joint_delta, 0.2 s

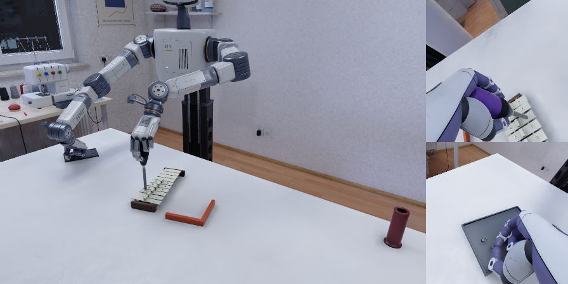R joints 59 19 -74 30 64 -108 -160, 541 -349 2, -1 -32 -95, -100 3 0, 0, tips 18 38 106, 19 51 108, 7 45 63, -10 43 56, -22 42 51. L joints 86 30 -101 77 57 -55 62, 701 149 173, -1 0 -100, -100 -1 1, 27, tips 15 -23 124, 23 -65 125, 6 -65 125, -10 -44 56, -22 -42 51. Torso joints 731. Base. Camera 1510 714 617, -87 -33 -38, -36 93 1

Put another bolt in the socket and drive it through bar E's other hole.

R499502500503500500501500t501506497i501494496m500500500r500500500l500500500 L501501500502500499500485t502465486i498516494m500513495r500500500l500500501 B500500500
